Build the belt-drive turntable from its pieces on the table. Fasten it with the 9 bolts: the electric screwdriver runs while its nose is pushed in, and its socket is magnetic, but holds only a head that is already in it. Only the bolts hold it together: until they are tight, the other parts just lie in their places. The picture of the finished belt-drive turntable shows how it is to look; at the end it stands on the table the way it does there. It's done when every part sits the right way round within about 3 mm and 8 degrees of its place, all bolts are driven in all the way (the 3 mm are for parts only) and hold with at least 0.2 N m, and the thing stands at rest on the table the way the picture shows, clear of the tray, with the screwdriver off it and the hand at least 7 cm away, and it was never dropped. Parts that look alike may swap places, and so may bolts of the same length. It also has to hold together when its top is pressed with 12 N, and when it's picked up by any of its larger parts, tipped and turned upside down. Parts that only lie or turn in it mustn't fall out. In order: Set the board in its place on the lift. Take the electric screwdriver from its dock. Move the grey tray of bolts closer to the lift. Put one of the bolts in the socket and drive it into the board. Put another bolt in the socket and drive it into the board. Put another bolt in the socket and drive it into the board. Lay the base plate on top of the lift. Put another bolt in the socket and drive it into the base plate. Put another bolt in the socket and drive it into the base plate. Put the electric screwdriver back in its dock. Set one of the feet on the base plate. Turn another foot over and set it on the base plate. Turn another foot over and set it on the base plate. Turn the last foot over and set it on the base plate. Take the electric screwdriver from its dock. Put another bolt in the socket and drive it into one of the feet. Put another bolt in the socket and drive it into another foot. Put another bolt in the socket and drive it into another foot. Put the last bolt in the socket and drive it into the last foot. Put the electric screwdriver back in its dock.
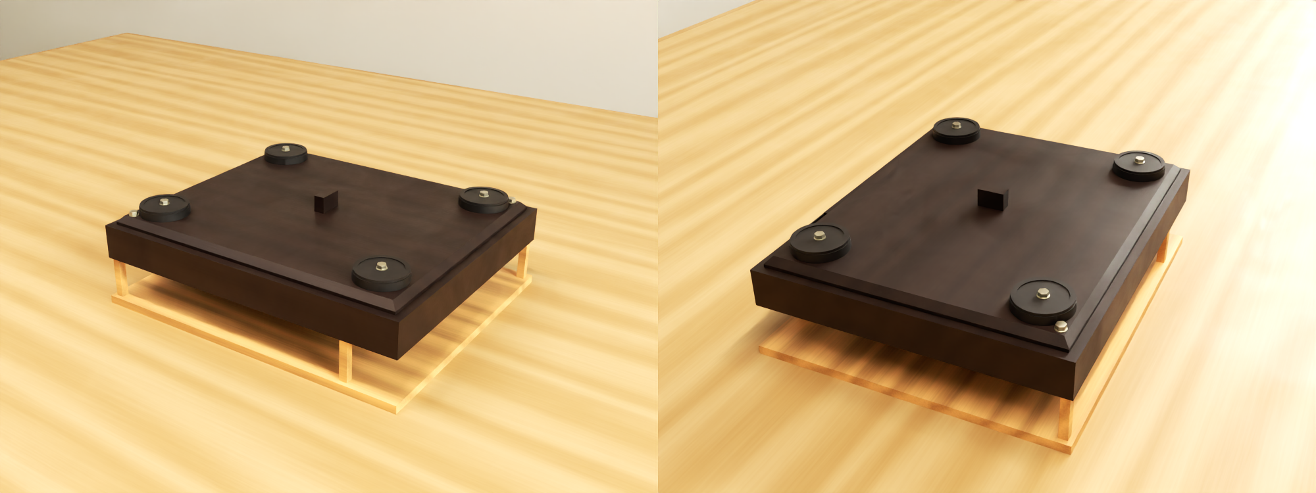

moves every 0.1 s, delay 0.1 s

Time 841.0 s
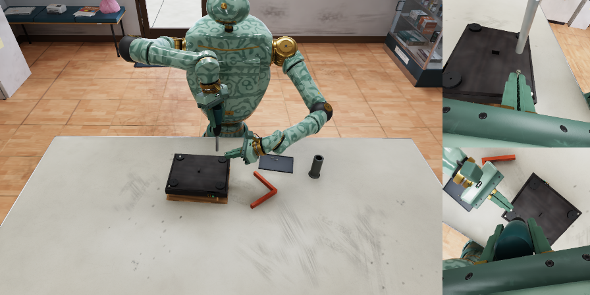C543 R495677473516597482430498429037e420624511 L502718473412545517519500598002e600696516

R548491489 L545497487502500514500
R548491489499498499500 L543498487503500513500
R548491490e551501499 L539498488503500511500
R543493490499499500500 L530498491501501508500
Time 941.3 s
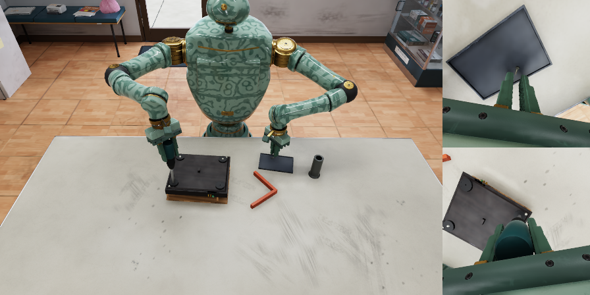C543 R450696449514597479421498438037e397654514 L554743500500600499444501583011e621676523

L497503497
L497503497500501500500
L497504497
L497504498
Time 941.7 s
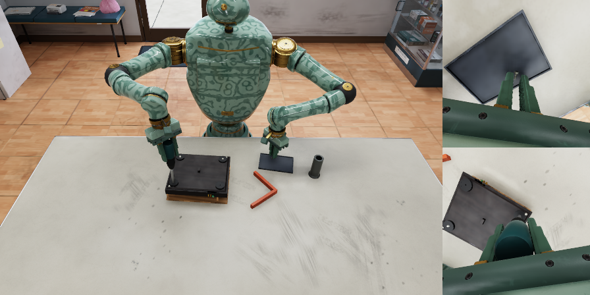C543 R450696449514597479421498438037e397654514 L552744499500600499444501583011e620677522

L498504498
L499505499
L499505500
L499504500
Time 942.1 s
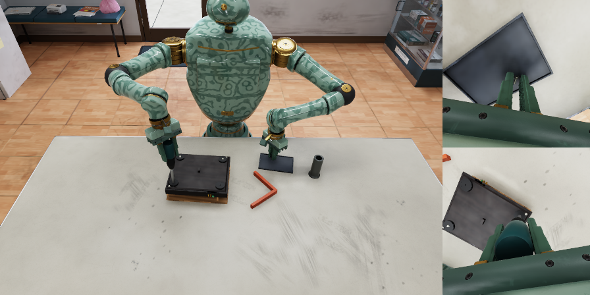C543 R450696449514597479421498438037e397654514 L552746499500600499444501583011e619678521

L500503500
L500503500
L500500500
hold
